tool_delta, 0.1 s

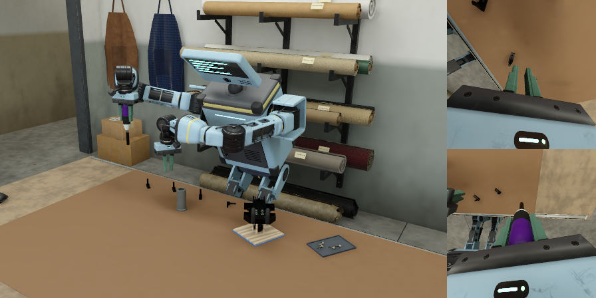R -443 511 1979, 0 100 -2, -95 0 31, 34. L -236 701 1837, 0 100 0, -93 0 -37, 15. Base. Camera 822, 0 31 95, 100 -2 0

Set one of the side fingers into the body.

R501499499500500500466 L500500500500500500510 B500471500
